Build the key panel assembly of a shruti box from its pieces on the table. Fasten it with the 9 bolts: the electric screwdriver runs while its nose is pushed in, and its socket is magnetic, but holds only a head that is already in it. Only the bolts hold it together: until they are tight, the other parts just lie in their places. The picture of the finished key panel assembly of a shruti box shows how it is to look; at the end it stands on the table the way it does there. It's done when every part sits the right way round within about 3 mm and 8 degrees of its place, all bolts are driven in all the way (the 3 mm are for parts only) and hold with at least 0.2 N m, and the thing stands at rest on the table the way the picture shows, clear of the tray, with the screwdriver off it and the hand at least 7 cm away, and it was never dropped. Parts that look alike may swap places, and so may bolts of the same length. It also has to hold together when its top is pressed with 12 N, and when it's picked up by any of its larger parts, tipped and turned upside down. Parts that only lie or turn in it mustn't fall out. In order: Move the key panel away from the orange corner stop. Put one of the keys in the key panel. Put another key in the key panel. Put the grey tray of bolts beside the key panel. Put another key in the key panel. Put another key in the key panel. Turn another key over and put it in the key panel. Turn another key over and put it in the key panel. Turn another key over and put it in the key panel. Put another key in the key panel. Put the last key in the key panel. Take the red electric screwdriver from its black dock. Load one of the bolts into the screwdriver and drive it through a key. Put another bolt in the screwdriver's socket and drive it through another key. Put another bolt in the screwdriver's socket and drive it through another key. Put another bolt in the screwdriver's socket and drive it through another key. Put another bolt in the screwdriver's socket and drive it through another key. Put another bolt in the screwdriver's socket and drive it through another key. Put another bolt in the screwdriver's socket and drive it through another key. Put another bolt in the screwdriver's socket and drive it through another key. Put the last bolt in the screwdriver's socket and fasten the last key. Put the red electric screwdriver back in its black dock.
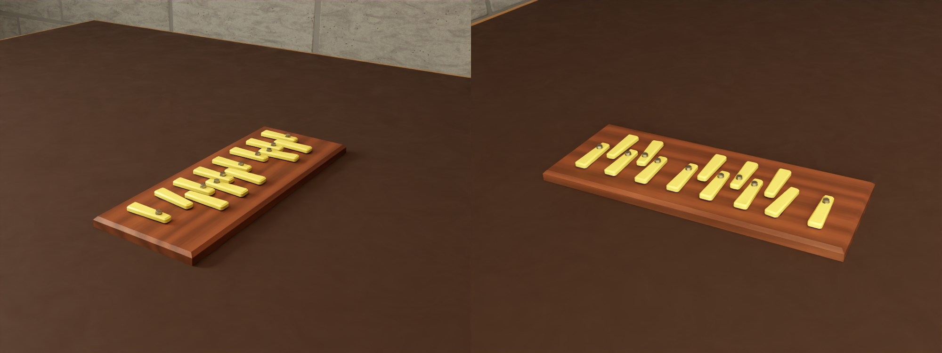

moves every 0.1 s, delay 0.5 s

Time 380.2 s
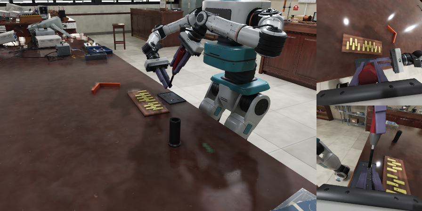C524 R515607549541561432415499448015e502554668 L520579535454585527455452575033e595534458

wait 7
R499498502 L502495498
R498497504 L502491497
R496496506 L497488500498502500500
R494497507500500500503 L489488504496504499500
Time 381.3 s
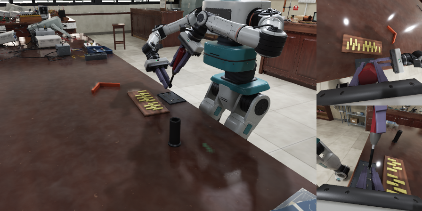C524 R515607549541561432415500448015e502554668 L519579535454585526455452575033e595534458

R490498508 L479492512493506498500
R486500509500500500495 L471499519491507497500
R480503511499501499500 L466501523490508497500
R475505514499501499491 L463500523490509498500
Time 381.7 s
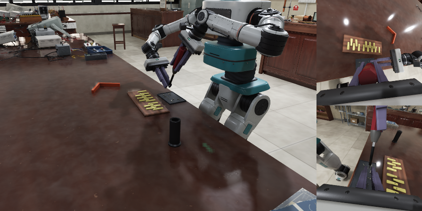C524 R514606550541561432415500448015e502553668 L520577535454585526455452575033e595534458

R473505516499501499500 L463499524490509498500
R473505516 L464500524490509498500
R472506517499501500500 L463500524490509499500
R470506517498501500492 L463502523489509499500
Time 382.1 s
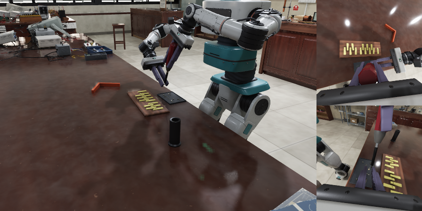C524 R509605554541561432414499448018e503552671 L510575541461590521461463584033e581530464

R470506517 L464501524490509498500
R472505515499500499500 L465500522490509498500
R477505512 L471501518492508498500
R483506509500501500500 L478504513494506499500
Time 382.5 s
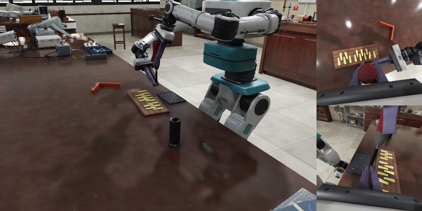C524 R497608561541559431414500450008e504553673 L494576551468594512472479594034e561525481

R490508506 L486508507497503500500
R496510504 L493511503499501501500
R498509502 L498512500
R500507500 L501510501
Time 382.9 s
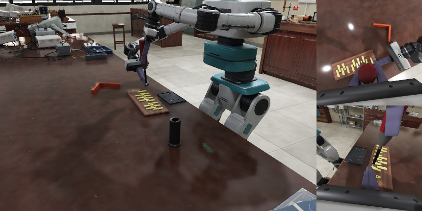C524 R486610567541557429413500450000e504554672 L480577560473596502484493598033e549520504

R500504500 L501506500
hold
hold
hold
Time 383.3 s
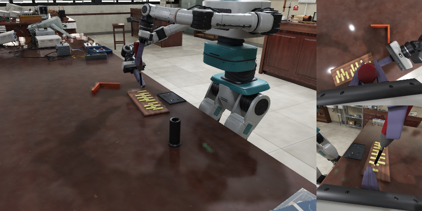C524 R480614570540557429413500451000e504556670 L473581563474597498489499599033e546521515

hold
hold
hold
hold
hold
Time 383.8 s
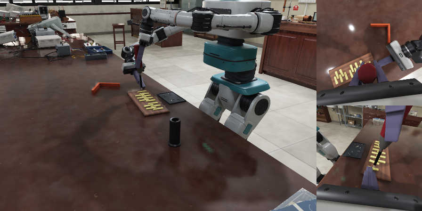C524 R480615570540557429413500451000e504556670 L473584563474596498489499599033e546522514

hold
hold
hold
hold
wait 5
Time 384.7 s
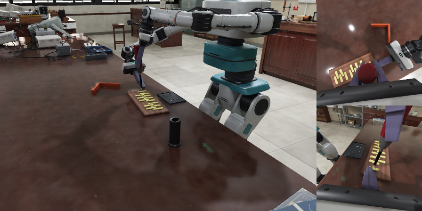C524 R480615570540557429413500451000e504556670 L473584563474596498489499599033e546522514

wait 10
L500500500499500502500
L501500500499500504500
L501501500499500505500
L501501500499500505500
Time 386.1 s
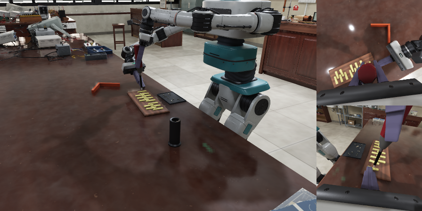C524 R480615570540557429413500451000e504556670 L473584563474596498489499599033e546522514

hold
hold
L500498500500500500500
hold
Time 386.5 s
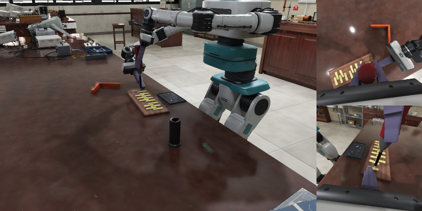C524 R480615570540557429413500451000e504556670 L473584564470595497489500599033e546522513

hold
hold
hold
hold
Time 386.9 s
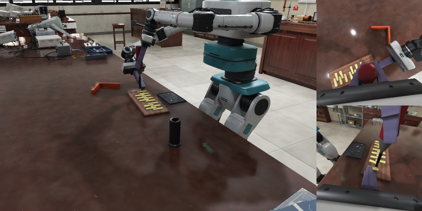C524 R480615570540557429413500451000e504556670 L473585564467594496489500599033e546523511

hold
hold
hold
hold
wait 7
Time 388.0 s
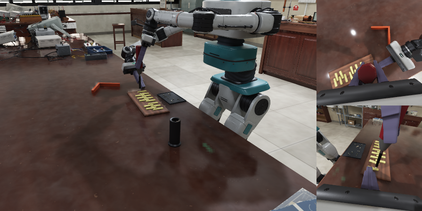C524 R480615570540557429413500451000e504556670 L473584564466594496489500599033e546523511

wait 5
L500499500
hold
R500501500
R500503500
R500504500 L501499500
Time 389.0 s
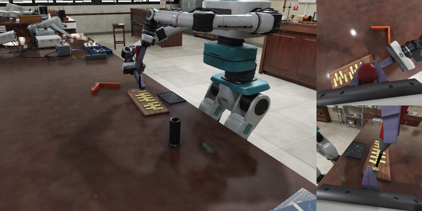C524 R480615570540557429413500451000e504556670 L473584564466594496489500599033e546523511

R500504500 L501500500
R500503500 L500502500
L500502500
L500501500
R500502500500500500500 L500500499
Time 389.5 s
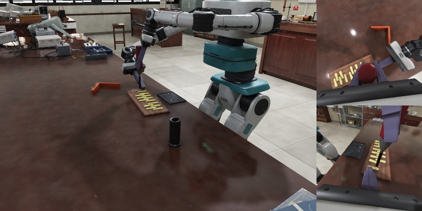C524 R480616570540557429413500451000e504557670 L473585564466594496489500599033e546523511

L500500499
R500502501
hold
hold
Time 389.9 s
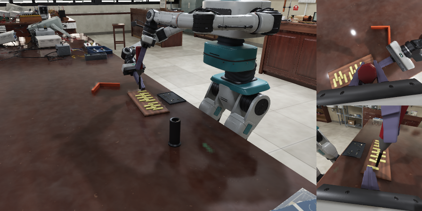C524 R480617570540557428413500451000e504557669 L473586564466594496489500599033e546523511

hold
hold
hold
hold
hold
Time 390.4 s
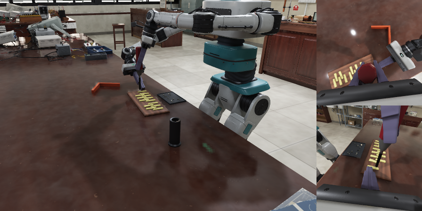C524 R480617570540557428413500451000e504557669 L473586563466594496489500599033e546524511

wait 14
L500500501
hold
L500500501
L500500500
L500501500
L501502500
hold
L500501500
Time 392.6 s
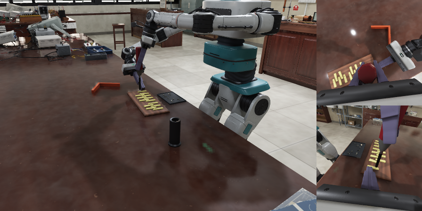C524 R480617570540557428413500451000e504557669 L473586564466594496489500599033e546524511

hold
hold
hold
hold
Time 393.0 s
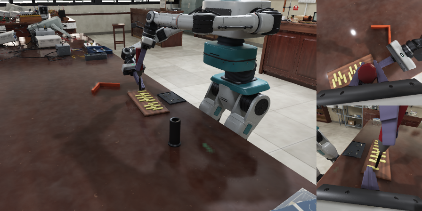C524 R480617570540557428413500451000e504557669 L473587564466594496489500599033e546524511

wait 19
L500502500
L500503500
L500504500
L500505500
hold
L500504500
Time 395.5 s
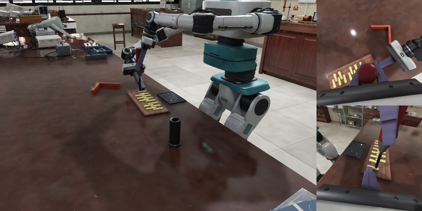C524 R480617570540557428413500451000e504557669 L473587564466594496489500599033e546524511

L500504500
hold
hold
L500504500
